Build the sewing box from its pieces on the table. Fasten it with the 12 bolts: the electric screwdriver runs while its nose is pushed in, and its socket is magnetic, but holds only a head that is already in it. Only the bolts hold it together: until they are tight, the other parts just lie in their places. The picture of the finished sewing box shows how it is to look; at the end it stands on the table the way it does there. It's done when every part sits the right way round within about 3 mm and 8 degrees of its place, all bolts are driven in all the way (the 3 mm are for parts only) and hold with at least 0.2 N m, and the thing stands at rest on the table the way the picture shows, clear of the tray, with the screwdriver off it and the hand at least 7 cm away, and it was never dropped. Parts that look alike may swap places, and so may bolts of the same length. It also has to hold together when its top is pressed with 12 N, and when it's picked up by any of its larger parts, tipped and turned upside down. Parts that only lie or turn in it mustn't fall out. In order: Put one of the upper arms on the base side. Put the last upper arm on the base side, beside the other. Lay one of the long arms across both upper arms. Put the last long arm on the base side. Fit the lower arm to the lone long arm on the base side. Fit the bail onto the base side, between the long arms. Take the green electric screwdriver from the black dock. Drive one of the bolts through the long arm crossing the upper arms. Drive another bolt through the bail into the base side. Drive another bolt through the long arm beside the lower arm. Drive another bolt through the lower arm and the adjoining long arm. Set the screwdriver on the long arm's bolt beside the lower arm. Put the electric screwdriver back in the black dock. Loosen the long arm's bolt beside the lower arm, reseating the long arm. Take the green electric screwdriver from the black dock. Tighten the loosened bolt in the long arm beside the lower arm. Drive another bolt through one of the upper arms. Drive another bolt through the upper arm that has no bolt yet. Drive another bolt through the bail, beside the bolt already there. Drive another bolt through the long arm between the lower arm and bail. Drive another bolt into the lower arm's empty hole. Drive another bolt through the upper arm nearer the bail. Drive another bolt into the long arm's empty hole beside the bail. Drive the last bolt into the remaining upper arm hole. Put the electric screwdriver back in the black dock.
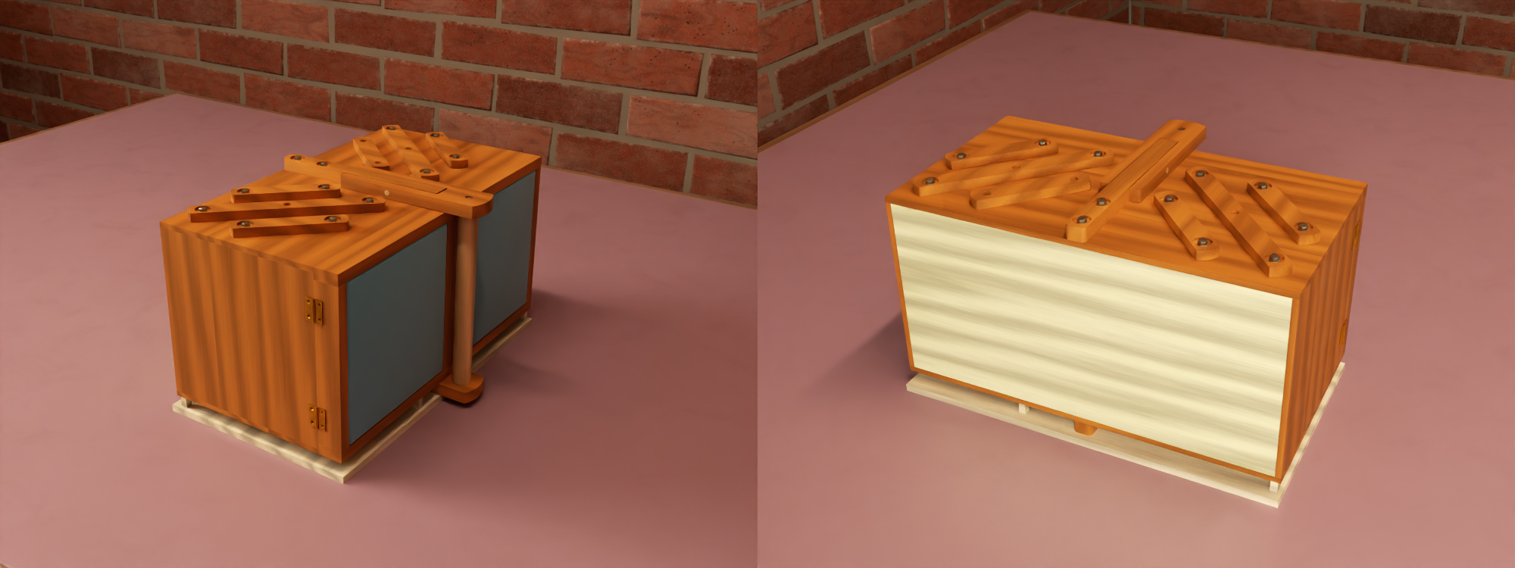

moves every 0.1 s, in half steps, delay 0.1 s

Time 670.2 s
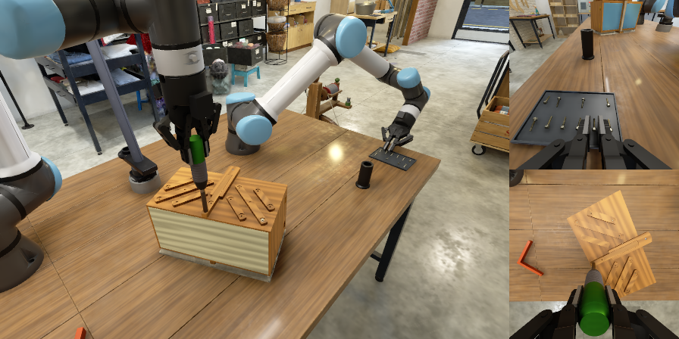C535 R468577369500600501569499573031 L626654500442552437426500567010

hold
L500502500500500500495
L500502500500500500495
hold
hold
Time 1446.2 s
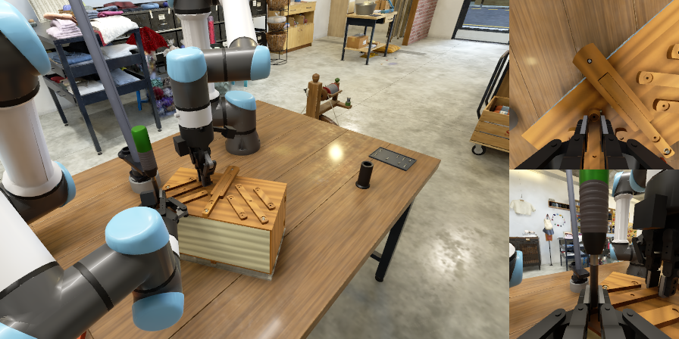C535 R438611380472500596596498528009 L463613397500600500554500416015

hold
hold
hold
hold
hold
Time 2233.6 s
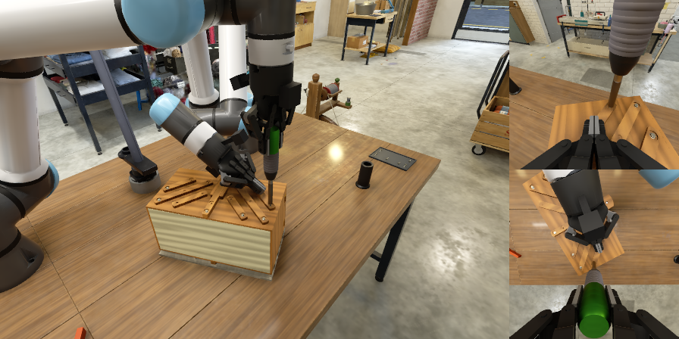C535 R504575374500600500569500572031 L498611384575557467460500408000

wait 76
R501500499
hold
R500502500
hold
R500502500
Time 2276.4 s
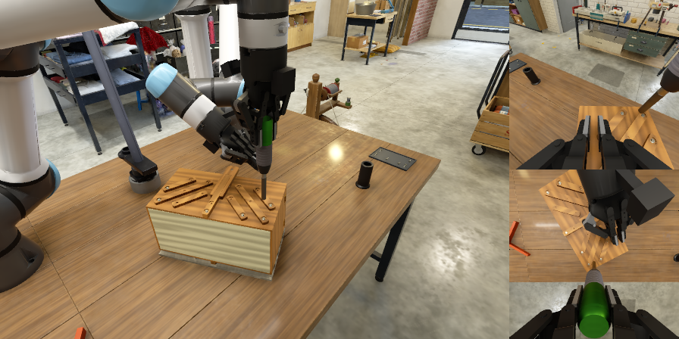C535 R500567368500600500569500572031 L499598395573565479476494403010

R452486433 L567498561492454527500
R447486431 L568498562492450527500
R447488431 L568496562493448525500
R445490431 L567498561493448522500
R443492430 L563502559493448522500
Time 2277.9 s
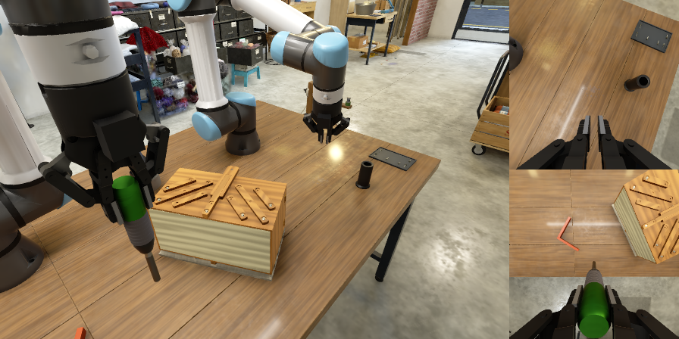C535 R458563316500600500569500572031 L548609441509595531596500472010

L549526547499448514500
L551526546499448514500
L549526544501448513500
R500498500 L549526544504446513500
L551526546504446513500
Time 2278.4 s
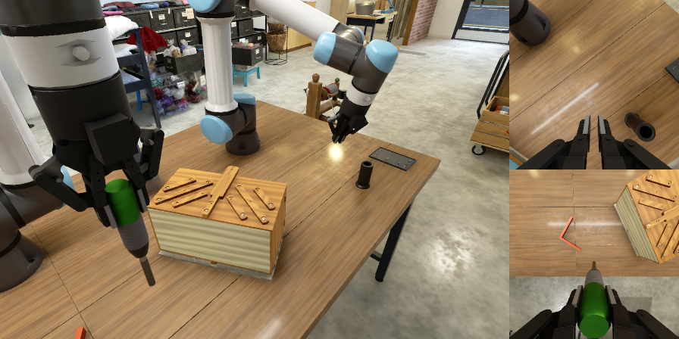C535 R457563315500600500569501572031 L562616454481594528597513522010

L551524546502448514500
L549526544502448514500
L538522535502456511500
L519512518503478506500
hold
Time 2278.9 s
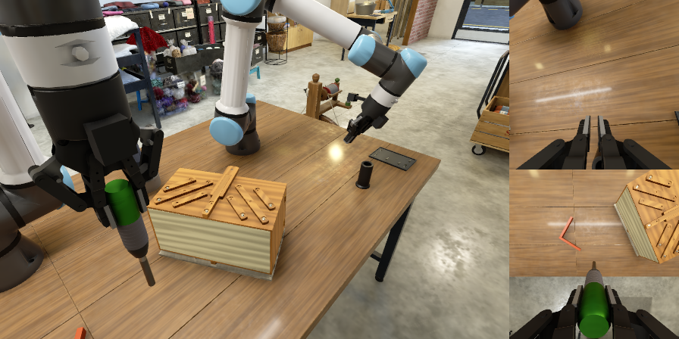C535 R457563315500600500569500572031 L574622465459590516575522562010

hold
hold
hold
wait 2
R500498500500500497500 L504502504500494503500
L523512519503474509500
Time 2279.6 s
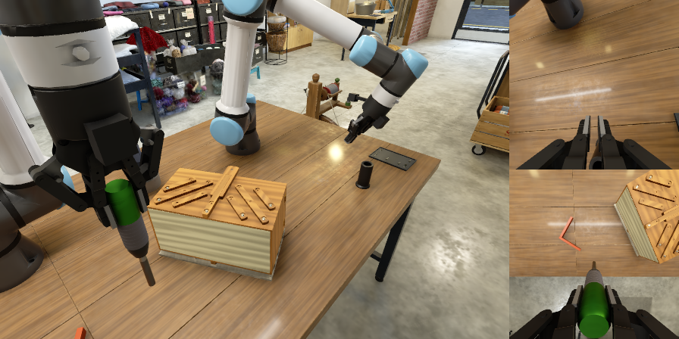C535 R457563315500600500569500572031 L574622465459590517575522563010

R501500501 L541522536504454513500
L548528543505448517500
L551526543506446519500
L552528544506446519500
R500498500 L552526544505446520500
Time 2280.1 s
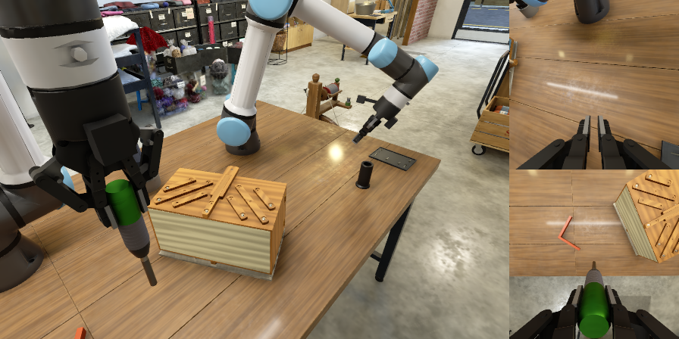C535 R457563315501600500569500572031 L584628473445583502542526587010

L549526542505446520500
L551526540506446521500
L551526540508448523500
L549526542506448524500
L549526542506448524500
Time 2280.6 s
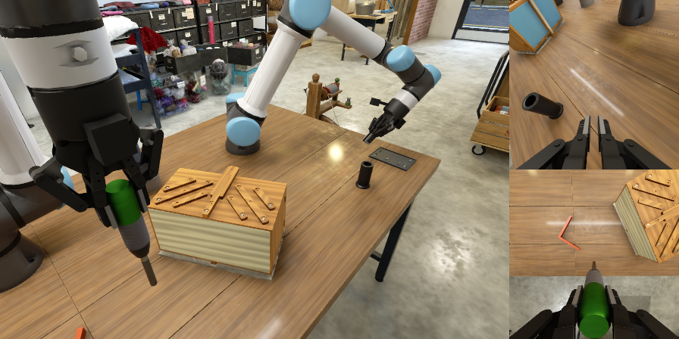C535 R457563315501600500569500572031 L599635485435572476489523597010

L549528542505448526500
L548528540505450526500
L545528540505452526500
L538530533502458523500
L530534524501466518500
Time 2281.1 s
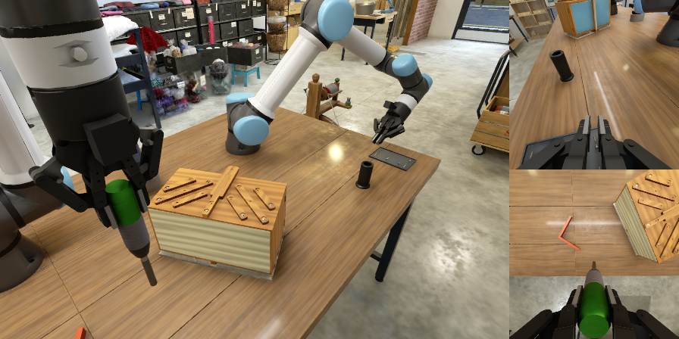C535 R457563315501600500569500572031 L612642496437559448441508580010

L518530511501478513500
L510524505501486507500
L501518501
L499512499
L500506497
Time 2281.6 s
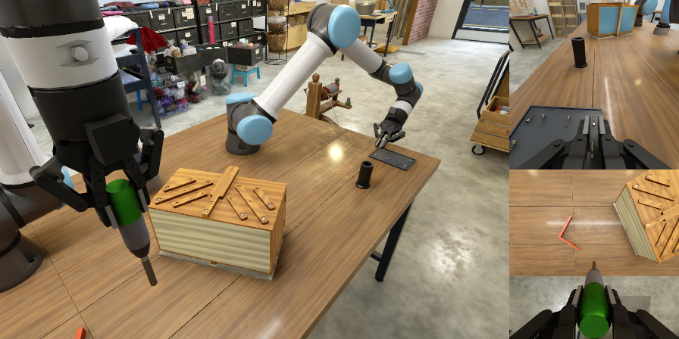C535 R457563315501600500569500572031 L617649499442552437426500567010

hold
hold
hold
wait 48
L499500499
L496502496500498500500
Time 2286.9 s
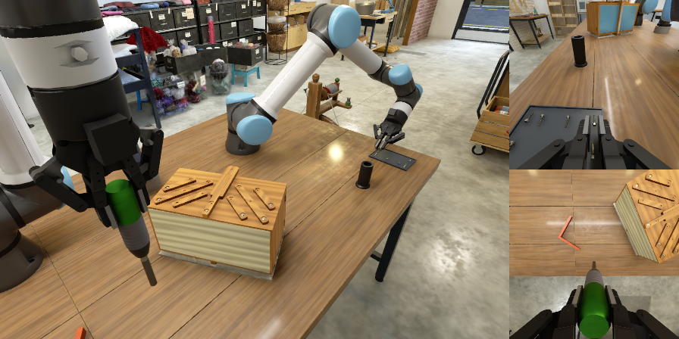C535 R457563315501600500569500572031 L617650499443553437426500567010

L493504493500496500500
L490508493500494500500
L490510493500494500500
L495510494500496500500
L500508494
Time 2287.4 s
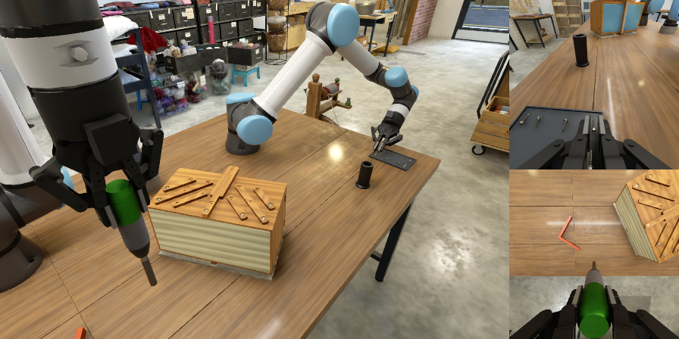C535 R457563315501600500569500572031 L615652497445552435424500564010

L503504497500502500500
L503502497500508500500
L504500496500510500500
L502500496500512500500
L501502499500512500500
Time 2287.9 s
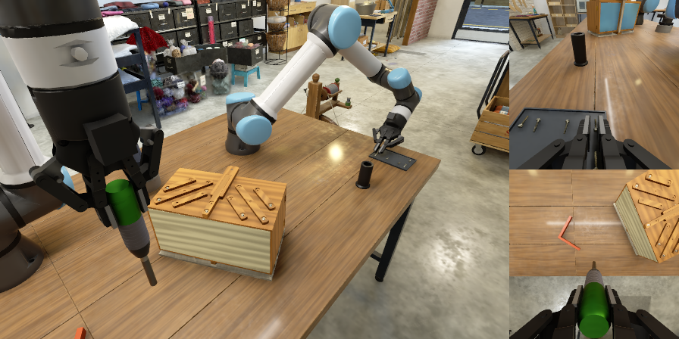C535 R457563315501600500569500572031 L616653496442552438427500568010

L503504497500510500500
L501504499500506500500
L500504500
L500506500
hold
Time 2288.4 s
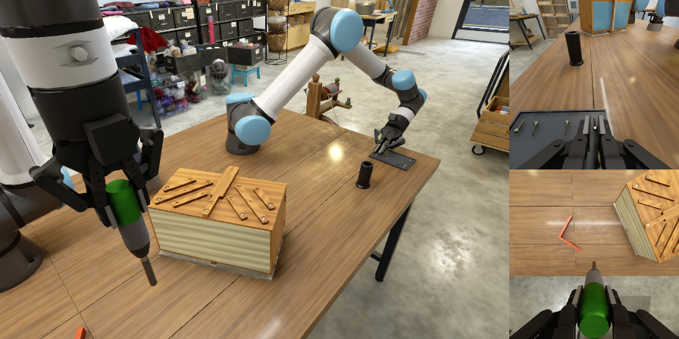C535 R457563315501600500569500572031 L616654496438553442431500573010

hold
L500500500500500500495
L500500500500500500495
L500500500500500500494
hold
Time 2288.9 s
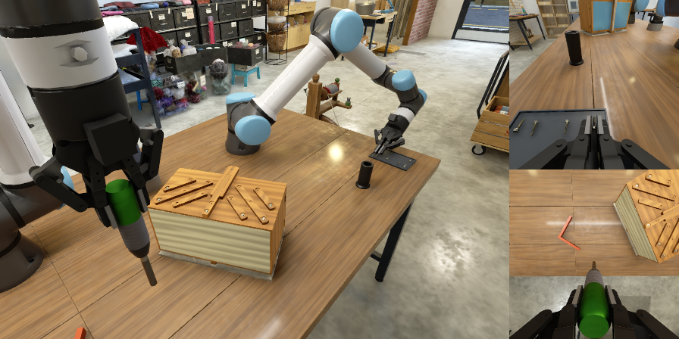C535 R457563315501600500569500572031 L616654496438552442431500573006

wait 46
L499498499
L499494499
L499484499499502499500
L494474497497504497500
L485468487495508491500
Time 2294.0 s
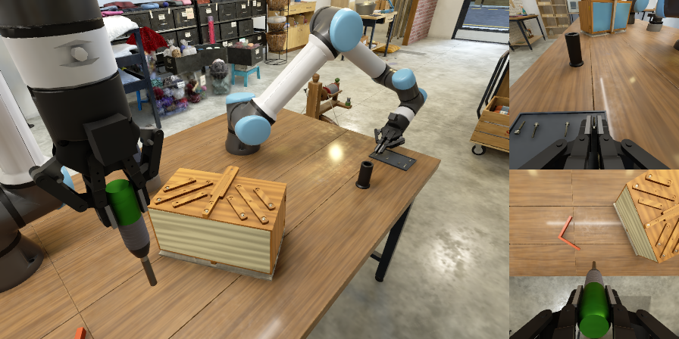C535 R457563315501600500569500572031 L616652495438552442432501573006

L474462475492512486500
L462460465487520480500
L448462456481526474500
L438464448478530471500
L434466447479532468500
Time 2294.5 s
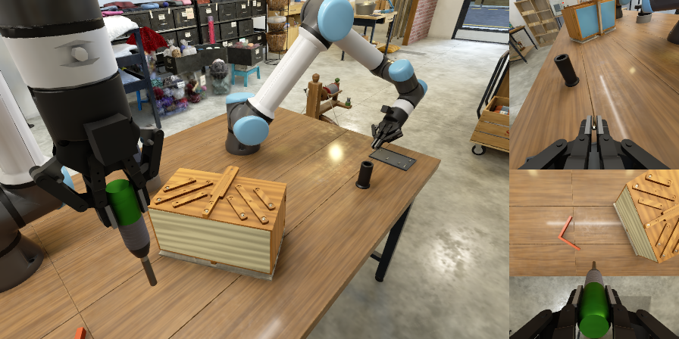C535 R457563315501600500569500572031 L607642488438556445445519581006

L433468445477534467500
L436466445477534467500
L436466442477536469500
L434468444478536471500
L433468442478536471500
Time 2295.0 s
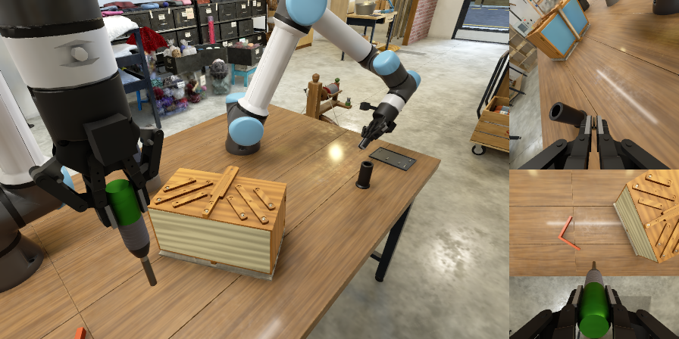C535 R457563315501600500569500572031 L588633472440563451483550585006

L430468442478536471500
L431470444478538474500
L431470444478538474500
L433468442478540474500
L436466442478540474500
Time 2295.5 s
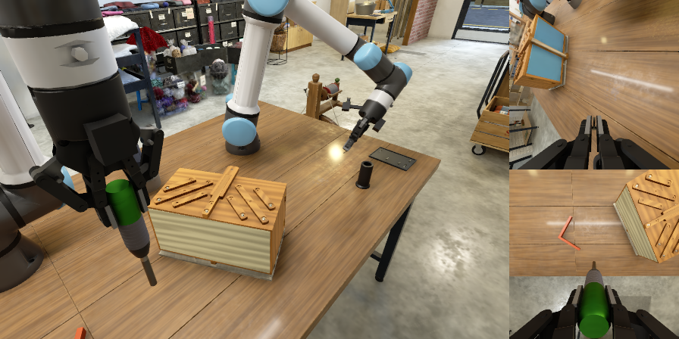C535 R457563315501600500569500572031 L567624455442571460532565568006

L437466444478540477500
L437466444478540477500
L436468445480540478500
L434468444480542478500
L436466442480542478500
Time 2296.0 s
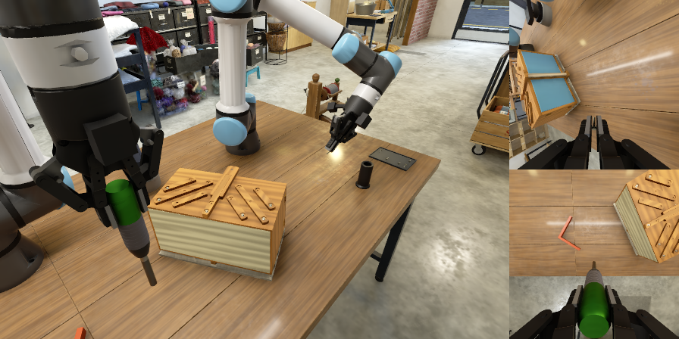C535 R457563315501600500569500572031 L549615440445577467568564535006

L434468444480542481500
L434470444480544481500
L434468444481544482500
L434466444481544482500
L434468444481544482500
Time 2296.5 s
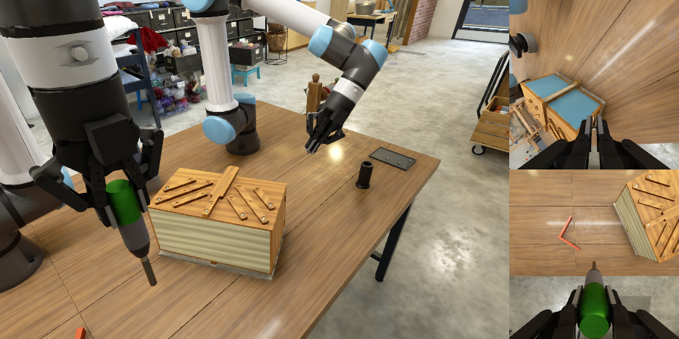C535 R457563315501600500569500572031 L531607424448582476585551490006

L436470445482544484500
L434474444481546485500
L433482442482546487500
L433488442482546487500
L433494442483546488500
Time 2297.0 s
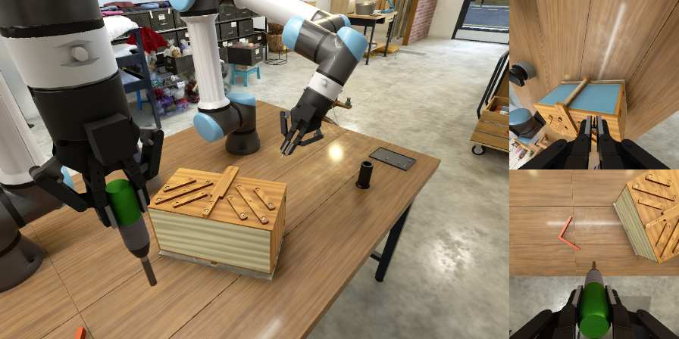C535 R457563315501600500569500572031 L514600410452586483579535450006

L432496438483546488500
L430498439482546489500
L430500439482548489500
L430502439483548491500
L430502439486548491500
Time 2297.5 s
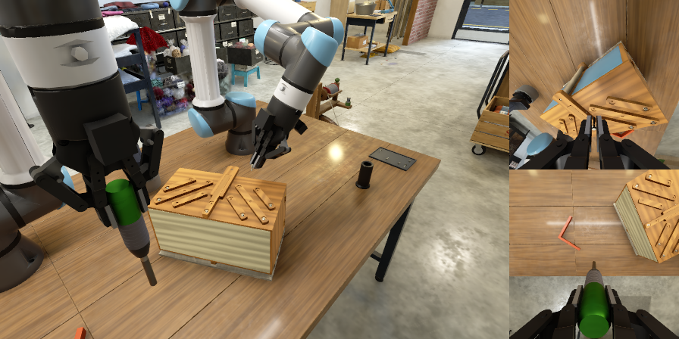C535 R457563315501600500569500572031 L493599392456590491547515413006

L434504441488546492500
L441506445487542495500
L449512454489536497500
L459520464492528497500
L474526478494518497500
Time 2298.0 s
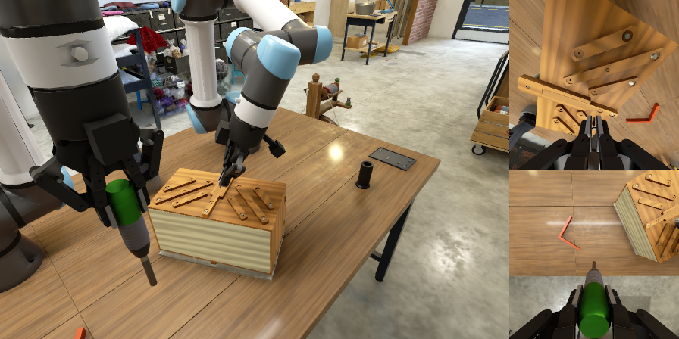C535 R457563315501600500569500572031 L477601379460592498512503401006

L486524488496510498500
L496518496
L500512500
L500508500
hold
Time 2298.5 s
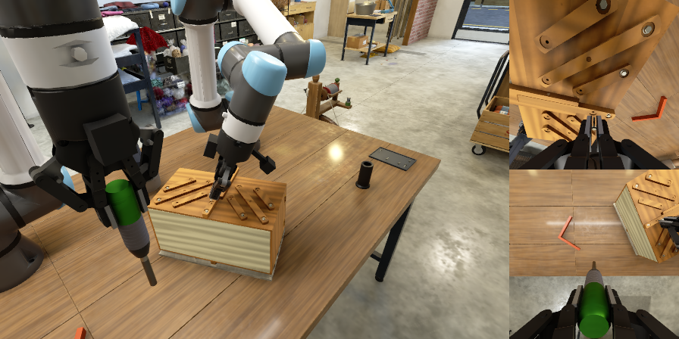C535 R457563315501600500569500572031 L473606375461592499502500400006

hold
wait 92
L500502500
hold
L501504501
L500506503
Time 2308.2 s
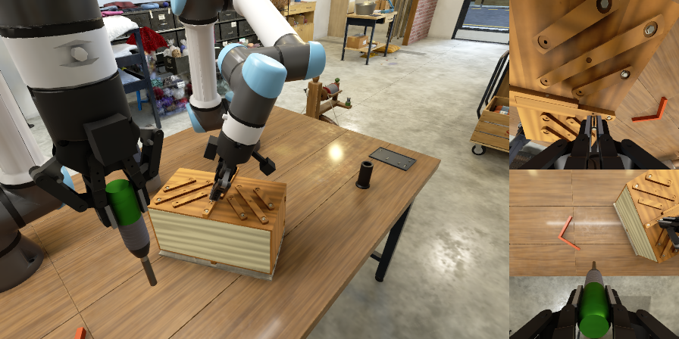C535 R457563315501600500569500572031 L473607375461592499503500400006

L500508503
L500506500
L500506500
hold
L500502500
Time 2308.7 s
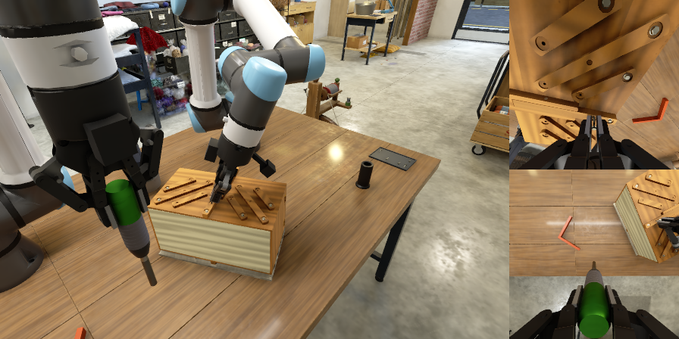C535 R457563315501600500569500572031 L473608376461592499503500400006

L500502500
L500504500
hold
hold
hold
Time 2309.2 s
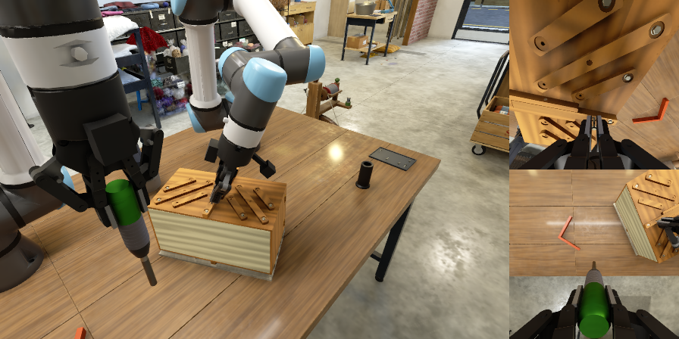C535 R457563315501600500569500572031 L473609376461592499503500400006

hold
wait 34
L499500501
hold
L499498501
L499500501
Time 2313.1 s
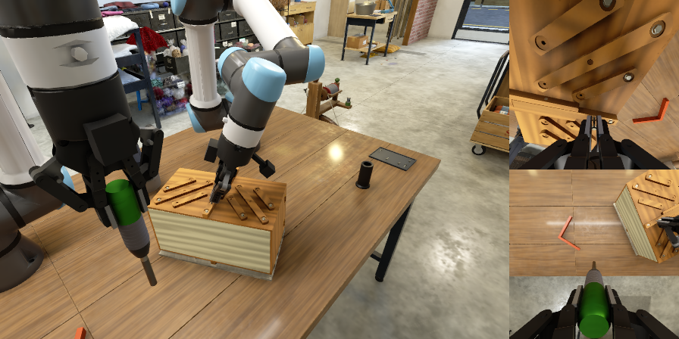C535 R457563315501600500569500572031 L473609376461592499503500400006

hold
L500502500
L500504500
hold
hold
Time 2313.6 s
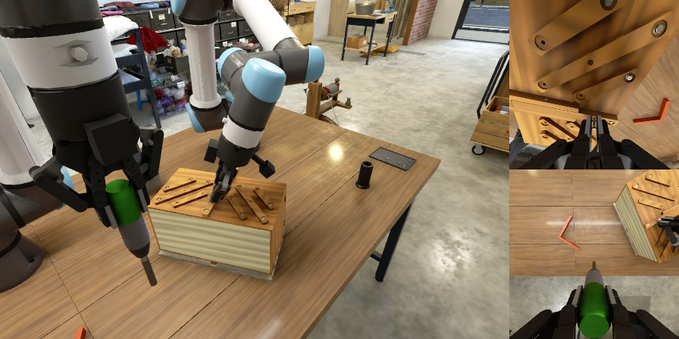C535 R457563315501600500569500572031 L473609376461592499503500400006

hold
hold
hold
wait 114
L500502500
hold
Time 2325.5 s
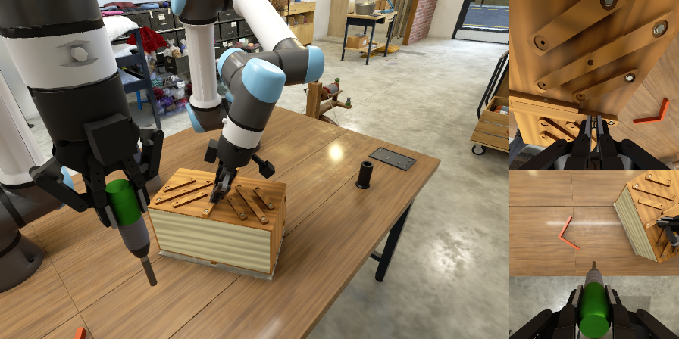C535 R457563315501600500569500572031 L473609376461592499503500400006

L500502500
hold
R500498503 L500502500500500500514
R502498511 L500500500500500500504
R506500524 L500500500
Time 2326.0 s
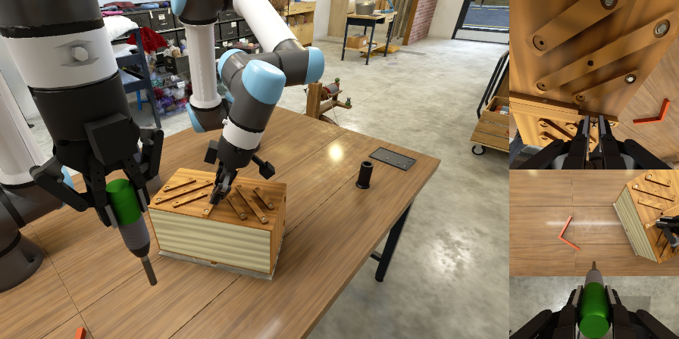C535 R457563315501600500569500572031 L473610376461592499503500400022

R510500537
R512500551
R514500568
R518502579 L500498500
R519502583 L500496500
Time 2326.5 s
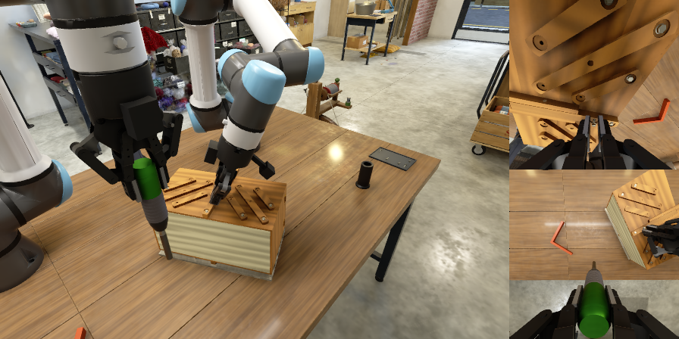C535 R461564330501600499569500572031 L473610376461592499503500400010

R519502586 L503492500
R521502587 L504484502
R521504584 L510478505500496500500
R521506584 L518474511501490501500
R519506583 L529472522506484503500
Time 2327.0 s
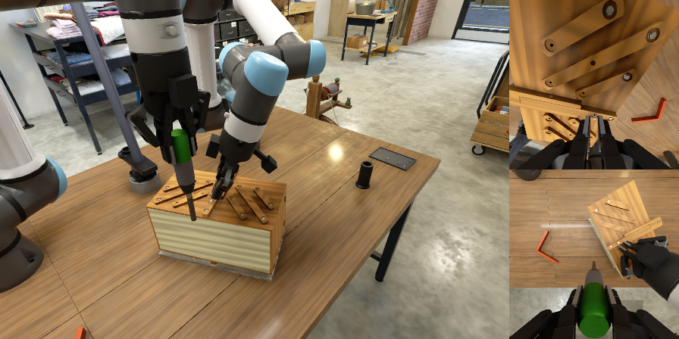C535 R467565356501600499569500572031 L475605377461592498506500400010

R517506577 L540474534507476505500
R516506567 L551482543508466506500
R515512554 L559492552511460506500
R511518539 L564500558512456508500
R505520523 L567502558512454508500
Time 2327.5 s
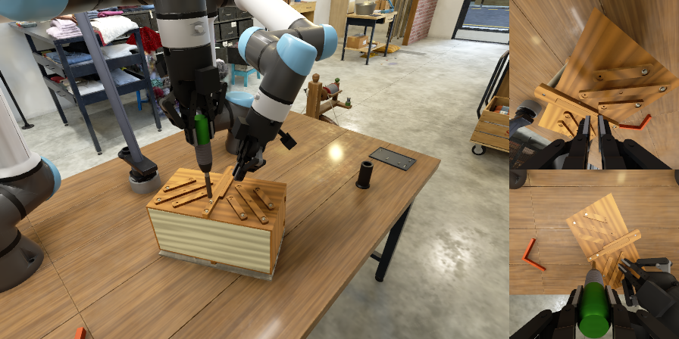C535 R471568372501600500569500572031 L488601388457590493534509406010

R501514513 L567500558512456508500
R500510506 L570500561514456509500
L570502561515456510500
R500500500 L570502561515456510500
L567504561515456510500
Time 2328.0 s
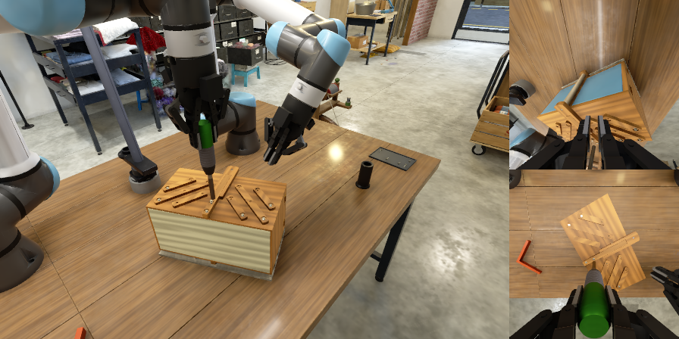C535 R472571374501600500569499572031 L507601404454587484569524431010

L566504559517456512500
L564508555516458515500
L566514556516458515500
L563520556516458515500
L564524555516458515500
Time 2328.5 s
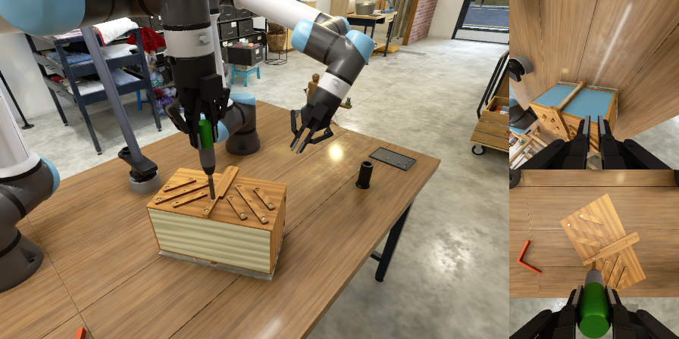C535 R472571374501600500569499572031 L527604422450583475586543473010

L564526555518458516500
L566526559518458516500
L566524559518460516500
L566526559518460519500
L566528556518460519500
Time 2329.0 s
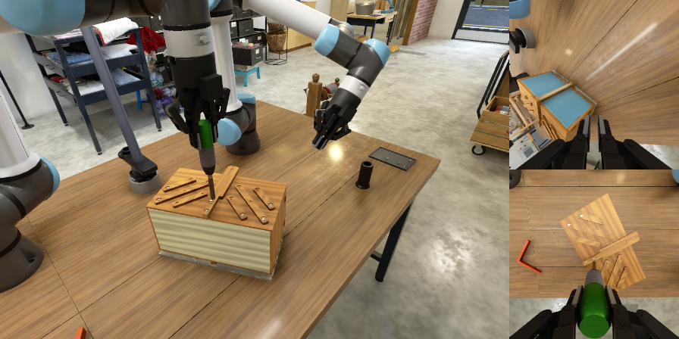C535 R472571374501600500569499572031 L543610436448580469581557511010

L564528555518460519500
L563526556519462521500
L561528558518462522500
L563530559518462522500
L563530559519462523500
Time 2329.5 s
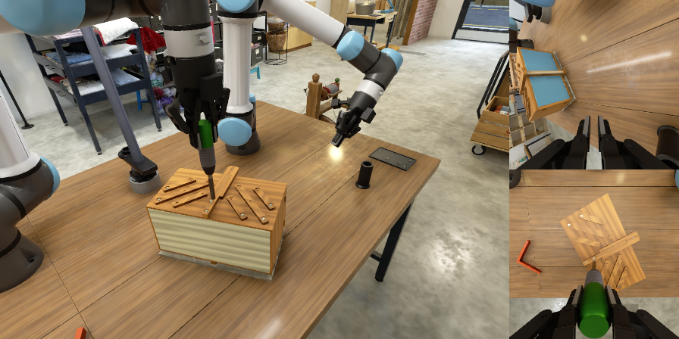C535 R472571374501600500569499572031 L561618452446574461556567549010

L566528559519464523500
L564528558519464523500
L563526556519464523500
L564528555519464526500
L564526555519464526500
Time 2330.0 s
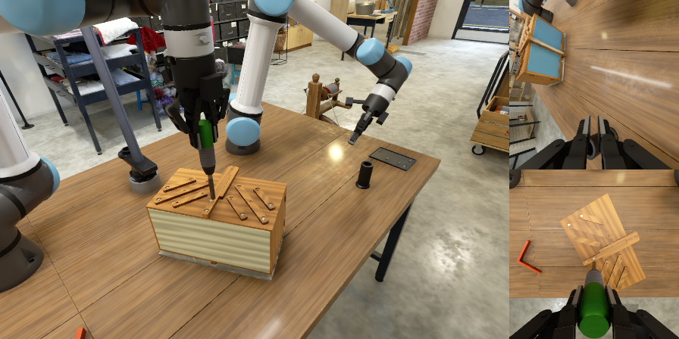C535 R472571374501600500569499572031 L579625468444569454519564574010

L564528558519464526500
L564526558519466526500
L564526558519468529500
L566526556519468529500
L566526556519466529500
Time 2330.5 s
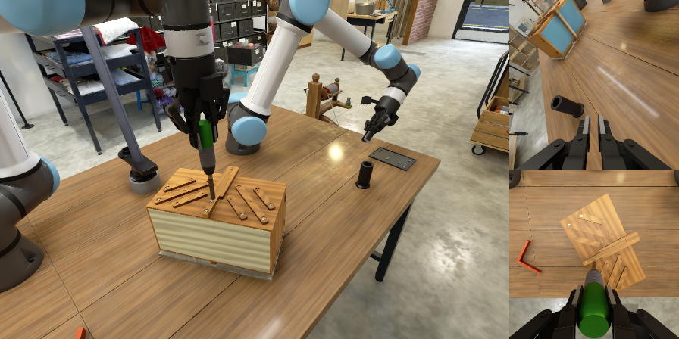C535 R472571374501600500569499572031 L599633485443563447473546584010

L566526556520466530500
L567526555520468530500
L566528553517470530500
L563528553517472530500
L555530547516474529500
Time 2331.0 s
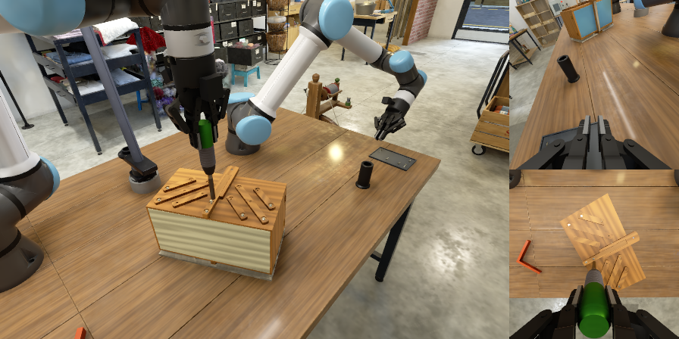C535 R472571374501600500569499572031 L616640499442557441441521578010

L544532541513478523500
L529532528511484517500
L516528515507490513500
L508524506503494506500
R500500500 L501516501501496501500
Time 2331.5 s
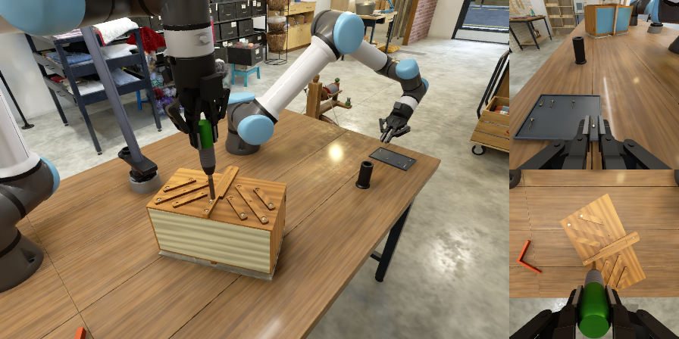C535 R472571374501600500569499572031 L625648507441552438428500569010

L497508500
hold
hold
hold
hold
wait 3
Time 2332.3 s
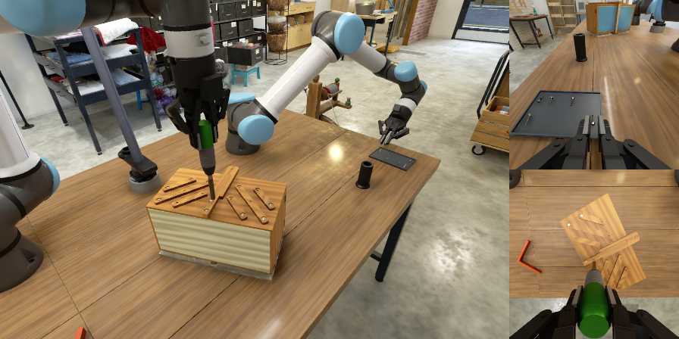C535 R472572374501600500569499572031 L624649507442552438427500568010

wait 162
R496500501
R493504504
R491506505
R491508505
R496506504
R497504503
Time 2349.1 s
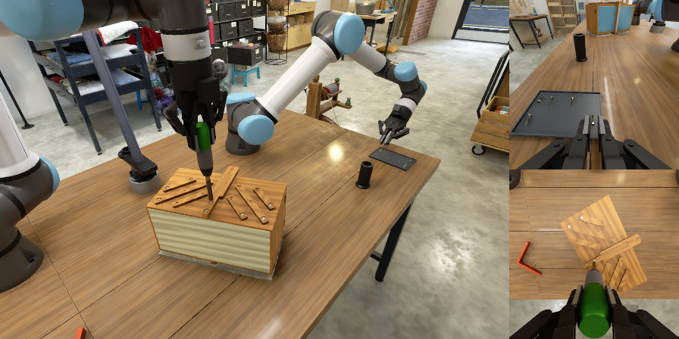C535 R470573375501600500569499572031 L624649507442552438427500568010

R499504501
R500502500
hold
hold
R501502501
R503502500
